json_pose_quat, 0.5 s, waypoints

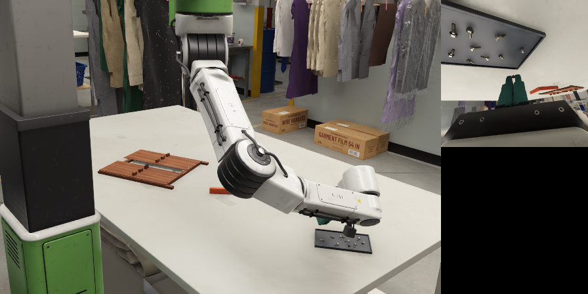R 580 -232 46, 25 62 -75, -93 37 0, 6. Base. Camera -409 -952 644, 61 72 -32, 77 -64 3
{"arm": {"position": [0.580, -0.232, 0.046], "rotation": [0.295, -0.524, 0.774, 0.199], "gripper": 0.006}, "base": [0.000, 0.000, 0.000]}

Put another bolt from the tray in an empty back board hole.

{"arm": {"position": [0.565, -0.150, 0.071], "rotation": [0.095, -0.665, 0.736, 0.081], "gripper": 0.000}}
